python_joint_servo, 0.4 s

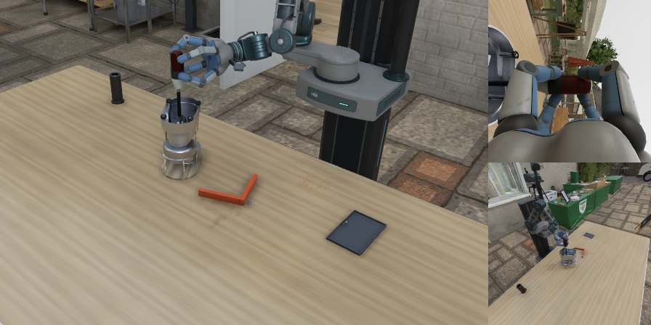R joints 85 -108 33 128 71 -42 107, 606 -213 314, 93 -36 -1, -24 -65 72, 49, tips 0 -34 156, 33 0 156, 0 35 156, -33 0 156. Torso joints 577. Base. Camera 1612 740 888, -68 -49 -54, -60 80 3
arm.servo_j([1.484, -1.886, 0.575, 2.235, 1.234, -0.738, 1.870])
arm.gripper.move(0.049)
arm.move_thumb(0.000, -0.034, 0.156)
arm.move_index(0.033, 0.000, 0.156)
arm.move_middle(0.000, 0.035, 0.156)
arm.move_ring(-0.033, 0.000, 0.156)
torso.move(0.577)
base.move(0.000, 0.000, 0.000)

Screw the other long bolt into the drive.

arm.servo_j([1.488, -1.889, 0.591, 2.231, 1.237, -0.741, 1.878])
arm.gripper.move(0.034)
arm.move_thumb(0.000, -0.009, 0.145)
arm.move_index(-0.002, -0.011, 0.137)
arm.move_middle(-0.002, 0.004, 0.141)
arm.move_ring(0.006, -0.011, 0.134)
